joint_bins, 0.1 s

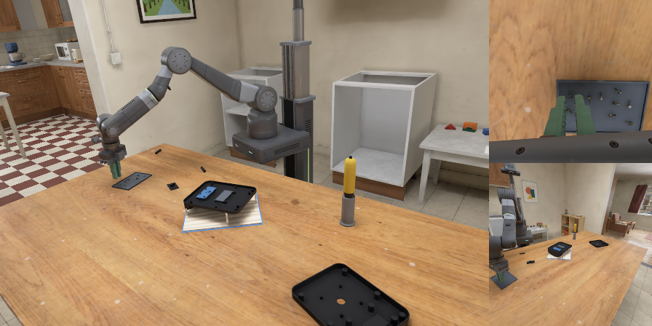R joints 2 67 51 -4 59 52, 741 -105 52, 5 -6 -100, -79 -61 0, 11. Torso joints 449. Base. Camera 930 1305 630, -46 -79 -40, -85 53 -8

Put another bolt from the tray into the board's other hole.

127 129 129 126 126 123 26 128 128 128 128
